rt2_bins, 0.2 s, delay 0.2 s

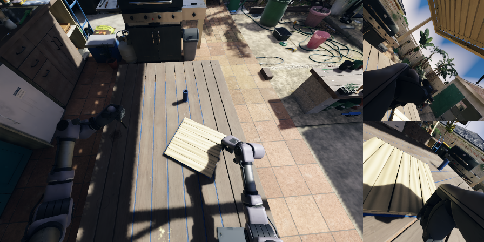R 488 -268 786, 0 1 -100, 83 55 1, 0, tips 21 43 81, 20 44 123, 5 44 74, -11 40 66, -27 37 59. L 556 258 1082, -18 -98 11, -98 17 -7, 0, tips 35 -63 103, 21 -37 69, 5 -36 68, -11 -32 63, -26 -33 57. Base. Head 0 60. Camera 226 0 1581, 50 0 -87, 0 -100 0

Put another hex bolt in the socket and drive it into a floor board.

0 128 128 129 128 128 128 255 128 128 128 128 128 128 128 128 128 128 128 128 128 128 128 128 128 128 128 128 128 255 128 128 128 128 127 128 128 128 128 128 128 128 128 128 128 128 128 128 128 128
